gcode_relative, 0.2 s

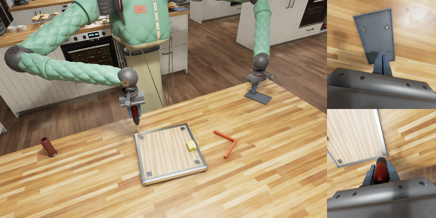R 636 -257 189, 1 0 -100, -17 -99 0, 32. L 567 550 45, 0 0 -100, 3 -100 0, 2. Base. Camera 1390 -357 821, -74 24 -63, 36 93 -7

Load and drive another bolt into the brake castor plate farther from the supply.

T1 G91 G1 X-0.1 Y0.1 Z-0.6 A0.0 B0.0 C0.0 S0.3
T2 G91 G1 X0.0 Y0.0 Z0.0 A0.0 B0.0 C0.0 S0.0
